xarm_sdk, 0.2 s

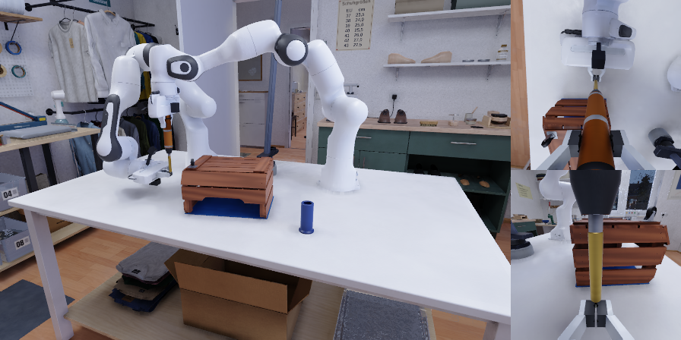R 420 -270 93, -17 98 -6, 99 17 0, 2. L 417 -259 299, 1 -2 -100, -97 -23 0, 31. Camera 1372 523 468, -88 -38 -29, -39 92 -1
right.set_servo_cartesian([419.8, -270.3, 93.3, 178.5, -86.7, 101.3])
right.set_gripper_position(21)
left.set_servo_cartesian([417.2, -258.6, 299.3, -179.9, -1.4, -76.6])
left.set_gripper_position(329)

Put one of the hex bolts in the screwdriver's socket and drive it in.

right.set_servo_cartesian([419.7, -270.2, 95.2, 178.2, -86.8, 101.7])
right.set_gripper_position(36)
left.set_servo_cartesian([416.6, -257.0, 296.0, -179.7, -1.3, -76.7])
left.set_gripper_position(0)
